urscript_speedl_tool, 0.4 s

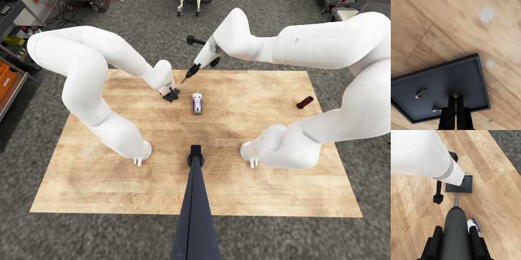R 3 496 530, -54 83 11, 42 15 90, 32. L -195 752 570, -14 98 15, -75 0 -66, 2. Camera 782, 0 93 36, 100 0 0

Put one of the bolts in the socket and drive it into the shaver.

speedl(in_tool([0.000, 0.000, 0.000, 0.00, 0.00, 0.00]), a=5) # right
rq_move(198) # right
speedl(in_tool([-0.011, -0.005, -0.067, 0.05, 0.11, -0.10]), a=5) # left
rq_move(254) # left
